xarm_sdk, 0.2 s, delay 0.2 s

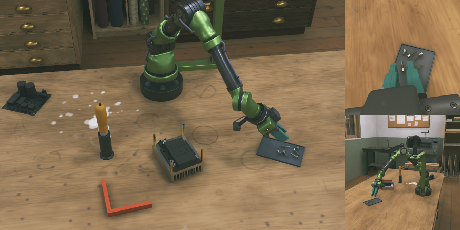R 391 357 72, 1 70 -71, 100 -5 -3, 18. Camera 1372 -139 1070, -74 10 -66, 13 99 0
arm.set_servo_cartesian([390.8, 357.2, 72.2, -177.4, -44.3, 85.4])
arm.set_gripper_position(162)

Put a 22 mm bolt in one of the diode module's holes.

arm.set_servo_cartesian([384.5, 375.4, 47.3, -179.4, -46.3, 89.2])
